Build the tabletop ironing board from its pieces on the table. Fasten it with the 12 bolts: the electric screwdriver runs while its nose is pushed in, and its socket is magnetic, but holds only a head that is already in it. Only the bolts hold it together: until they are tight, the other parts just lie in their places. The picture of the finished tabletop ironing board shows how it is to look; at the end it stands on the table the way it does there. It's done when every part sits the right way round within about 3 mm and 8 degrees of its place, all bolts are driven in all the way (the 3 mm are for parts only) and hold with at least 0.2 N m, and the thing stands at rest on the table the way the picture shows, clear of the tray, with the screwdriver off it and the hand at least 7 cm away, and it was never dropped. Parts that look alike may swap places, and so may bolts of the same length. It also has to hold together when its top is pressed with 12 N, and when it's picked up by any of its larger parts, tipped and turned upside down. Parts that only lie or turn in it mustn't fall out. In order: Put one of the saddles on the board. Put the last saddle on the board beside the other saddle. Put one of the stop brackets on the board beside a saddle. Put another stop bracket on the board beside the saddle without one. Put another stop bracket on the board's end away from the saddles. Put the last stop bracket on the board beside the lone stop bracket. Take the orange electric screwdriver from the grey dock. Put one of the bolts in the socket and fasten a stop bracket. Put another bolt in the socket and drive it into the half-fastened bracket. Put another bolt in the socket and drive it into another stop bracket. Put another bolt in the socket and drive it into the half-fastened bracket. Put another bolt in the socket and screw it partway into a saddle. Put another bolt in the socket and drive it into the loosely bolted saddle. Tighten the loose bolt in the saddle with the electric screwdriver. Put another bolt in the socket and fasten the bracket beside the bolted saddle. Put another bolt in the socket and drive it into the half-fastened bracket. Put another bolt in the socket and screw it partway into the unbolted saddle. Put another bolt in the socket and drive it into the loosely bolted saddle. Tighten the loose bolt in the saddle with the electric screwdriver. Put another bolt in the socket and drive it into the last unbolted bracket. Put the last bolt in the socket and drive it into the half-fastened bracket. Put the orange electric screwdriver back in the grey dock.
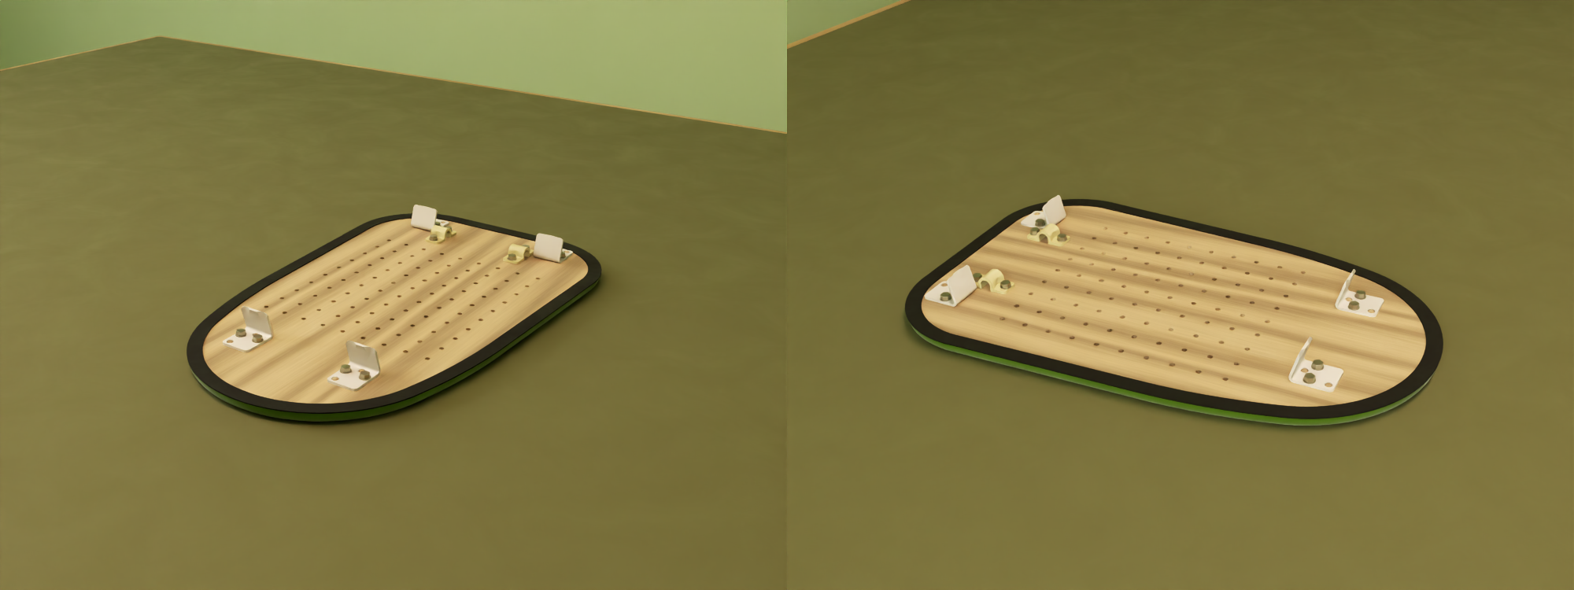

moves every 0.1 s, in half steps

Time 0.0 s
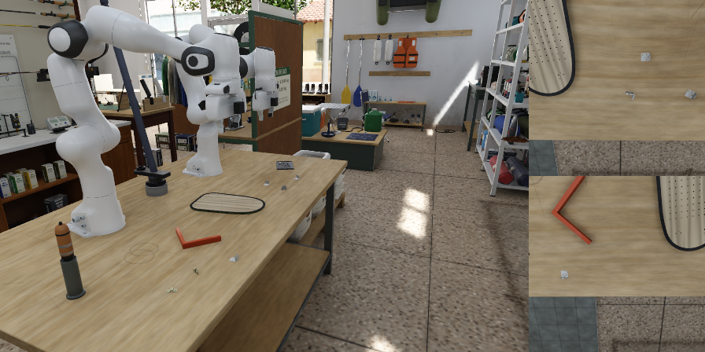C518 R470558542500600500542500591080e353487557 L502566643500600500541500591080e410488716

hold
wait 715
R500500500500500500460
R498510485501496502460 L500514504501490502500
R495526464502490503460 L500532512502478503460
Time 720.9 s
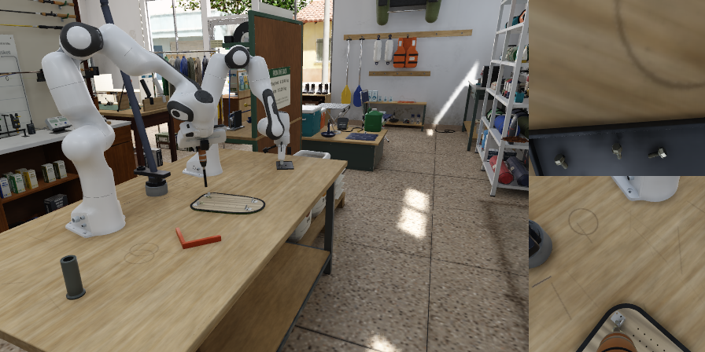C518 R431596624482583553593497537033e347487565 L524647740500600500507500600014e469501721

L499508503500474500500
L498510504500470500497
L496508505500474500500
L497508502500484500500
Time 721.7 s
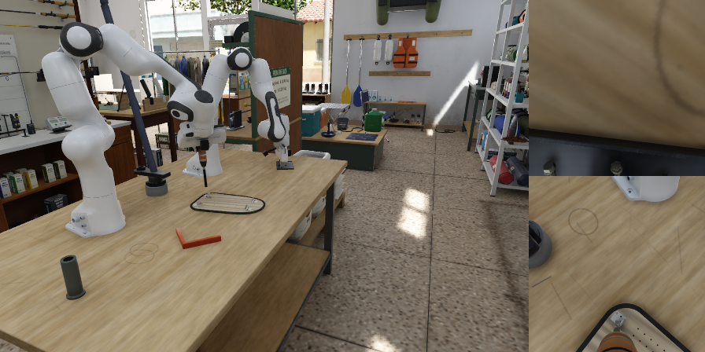C518 R431596624483583553593497536033e347487565 L523650741500600500485500599007e472503721

L500504500
hold
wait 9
L500500500500500500497
hold
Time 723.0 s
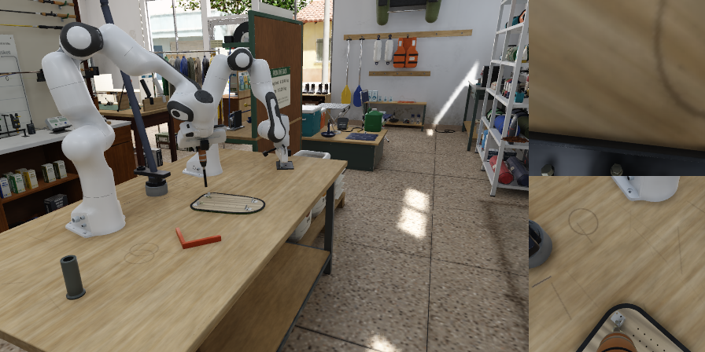C518 R431596624482583553593497537033e347487565 L523651741500600500486500599007e472503721

hold
hold
hold
hold
L500502500
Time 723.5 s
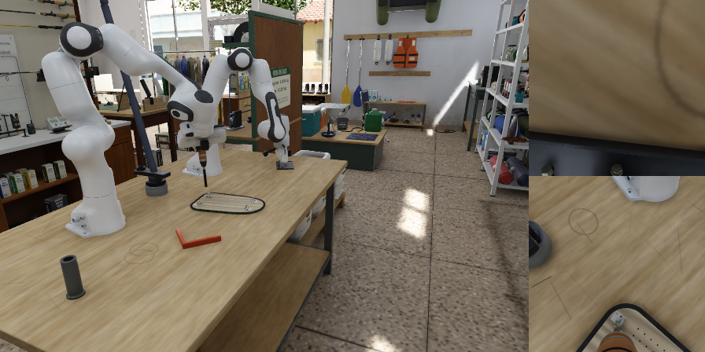C518 R431596624482583553593497537033e347487565 L523651741500600500486500599002e472503721

L500504500
hold
L500506500
hold
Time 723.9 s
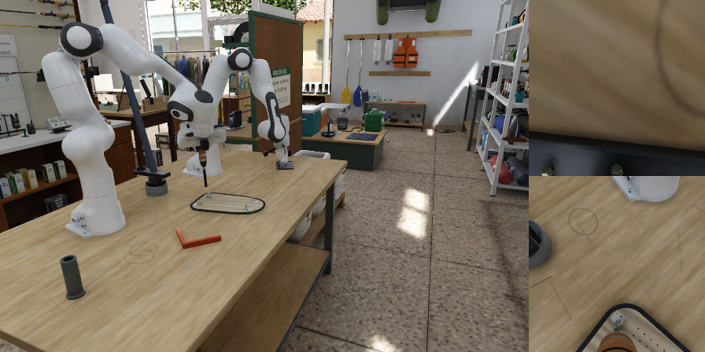C518 R431596624482583553593497536033e347487565 L523651741500600500485500599002e473504721

hold
hold
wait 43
R500488500 L497494499
R502468499 L497474499
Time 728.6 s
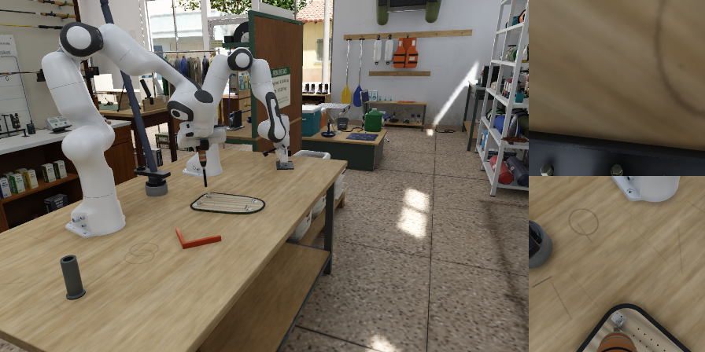C518 R431595624482583553593497536033e346487565 L523650741500600500486500599002e472503721

R519450493500500500500 L495448487499496503500
R544440484 L489432465499492510500
R565438476501498502500 L480436438496490521500
R579442473502498503500 L471450418494486529500
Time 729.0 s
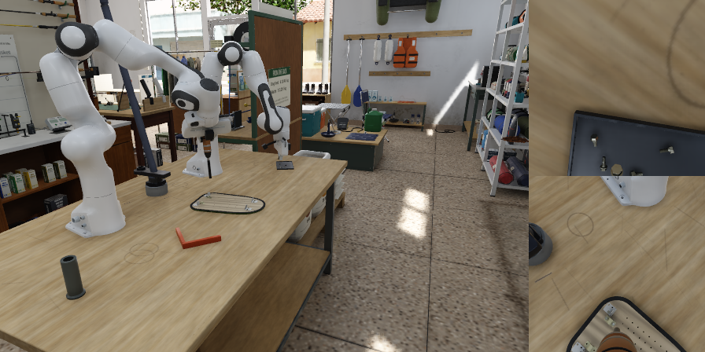C518 R439584621482583552593497537033e346487564 L521638734493600498481500598002e459495717

R587446471 L466462404494484534500
R589448467501500502500 L465468400492484535500
R589450467501500502500 L467468399490484534500
R590454469501498502500 L466468397488484535500
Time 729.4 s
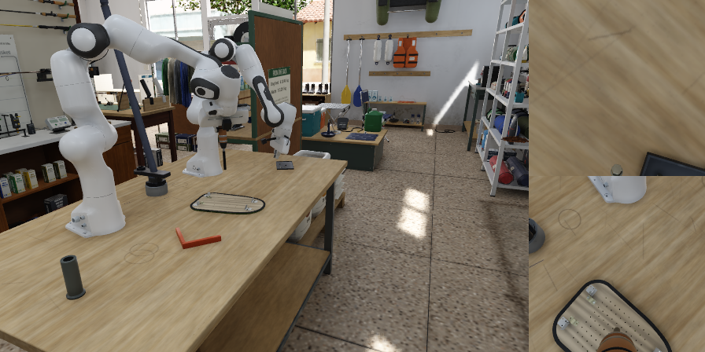C518 R458572614479583552593499538033e359488562 L513631713471595491468500595002e452492715

R582460471501498502500 L468468396487484533500
R569466476501500502500 L468470396485484534500
R554474482 L468472396483482535500
R539482487 L465474395482482533500
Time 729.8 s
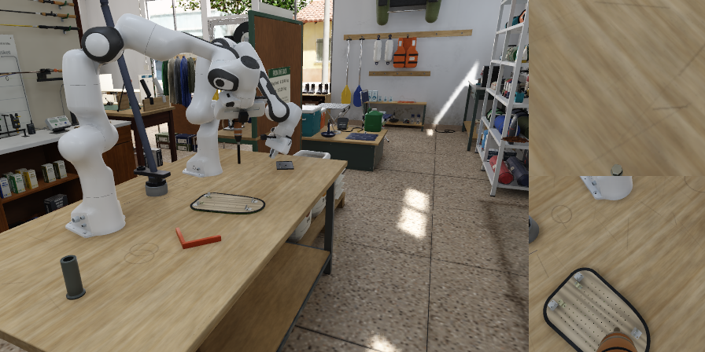C518 R472566609478582552592500539033e371490560 L508625694454586479458500591002e452492711

R523488491 L465476395482484533500
R510494497 L467476394481484532500
L467476394480482530500
L467478394479482531500
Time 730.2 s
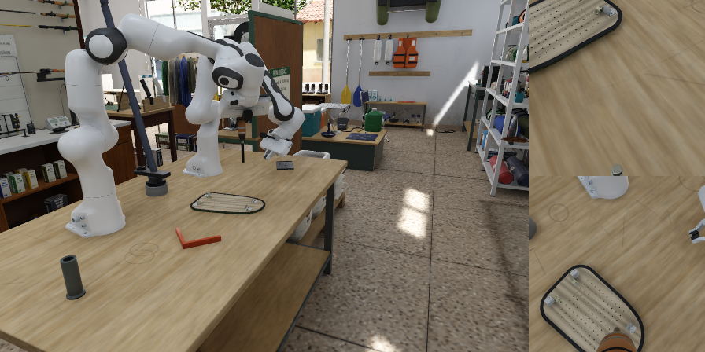C518 R476564608478582553592500538033e373491559 L500620672440571463447499585002e454494707

L467480394479482531500
R500498500501500502500 L465482395476480530500
L466482393475480528500
L468486393475482528500
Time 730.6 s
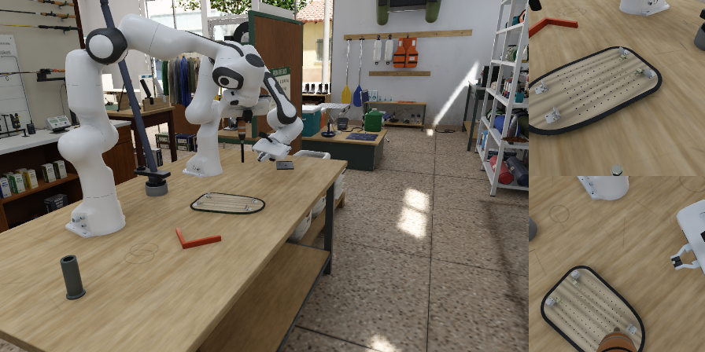C518 R476564608478582553592501538033e374491559 L493616650433550445436500577002e458497702

L468488393476482526500
L470490397475482524500
L468490405476484523500
L470494416480486518500
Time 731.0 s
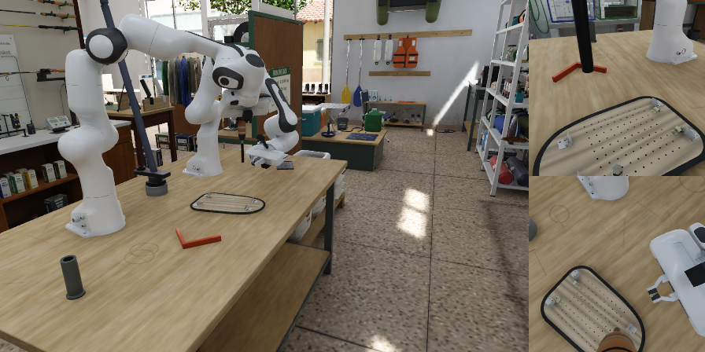C518 R476564608477582553592501538033e374491559 L486614625434524429427499568002e463501696

L469494426485488513500
L467496438491492508500
L468498452495496503500
L475500464
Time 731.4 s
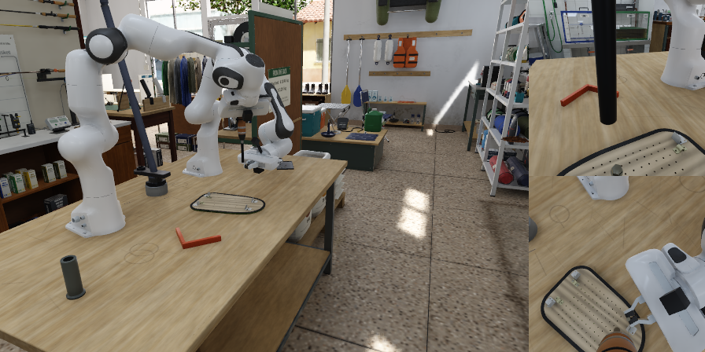C518 R476564608477582553592501538033e374491559 L479613612436515424423500564002e463503692

L483502478
L492500491
hold
hold
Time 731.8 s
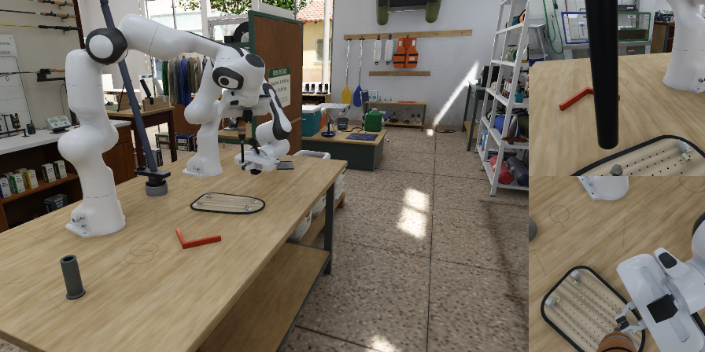C518 R476564608477582553592501538033e374491559 L477613609437515424423500564002e463503691

L500500500
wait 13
R501502502
R502506508
R500510512
R501510509
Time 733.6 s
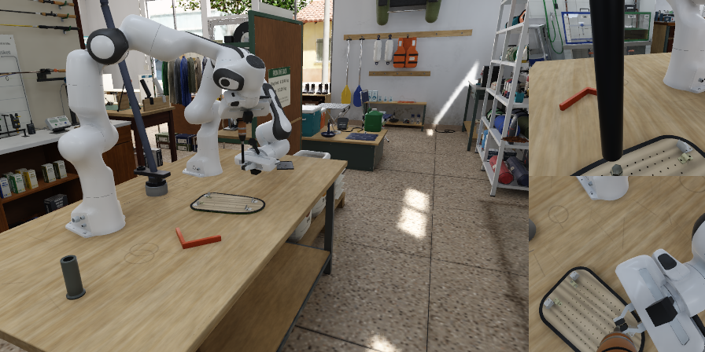C518 R476565609477582553592501538033e374491559 L477613609437515424423500564002e463503691

R500510504
R501508502
R500506500
R500504500
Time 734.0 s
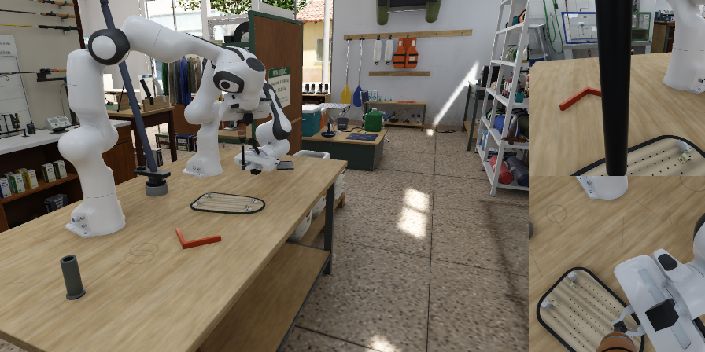C518 R476567610477582553592501538033e375492559 L477613609437515424423500564002e463503691

R500504500
R500506500 L500498500
R500506500
R499506498
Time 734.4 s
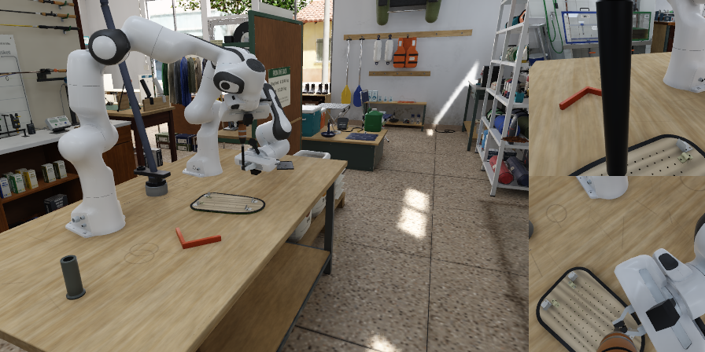C518 R476568610477582553592501538033e375492559 L477613609437515424423500564002e463503691

R499506498
R499510498
R499510498 L500498500500500500496
R498512497
